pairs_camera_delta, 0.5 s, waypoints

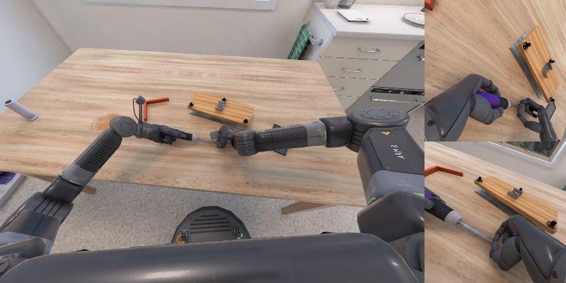R 25 5 659, -37 48 79, 3 -85 52, 0, tips 18 39 106, 19 51 108, 7 44 65, -10 41 58, -21 41 53. L -126 -26 617, 95 24 18, 17 6 -98, 23, tips 15 -26 124, 23 -63 125, 7 -64 125, -10 -43 56, -22 -42 51. Base. Head -3 53. Camera 558, 1 -53 -85

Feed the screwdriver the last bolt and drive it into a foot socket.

R: position x=-1 y=+0 z=+0 thumb thumb_x=+1 thumb_y=+4 thumb_z=-2 index index_x=+1 index_y=-3 index_z=-2 middle middle_x=+0 middle_y=+0 middle_z=+0 ring ring_x=+0 ring_y=+0 ring_z=+1 little little_x=+0 little_y=+0 little_z=+0 | L: position x=+0 y=+1 z=+1 rotation rx=-19.4 ry=-4.1 rz=-4.4 grip=-15 thumb thumb_x=+2 thumb_y=-25 thumb_z=-8 index index_x=-2 index_y=+13 index_z=-5 middle middle_x=-1 middle_y=+10 middle_z=-4 ring ring_x=+0 ring_y=+0 ring_z=+0 little little_x=+1 little_y=+1 little_z=+1 | base forward=+0 left=+0 turn_left=+0.0
